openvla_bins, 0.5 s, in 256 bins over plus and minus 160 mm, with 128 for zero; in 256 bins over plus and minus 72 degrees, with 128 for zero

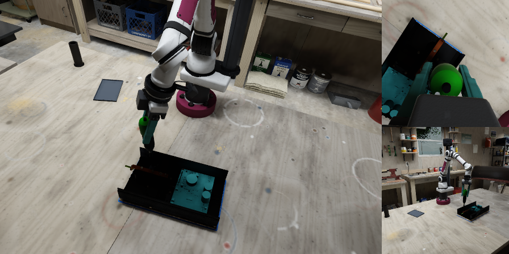R -120 15 629, -33 64 69, -25 -76 60, 37. Camera 1432, 8 -69 -72

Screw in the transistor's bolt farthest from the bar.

130 126 133 125 127 128 65
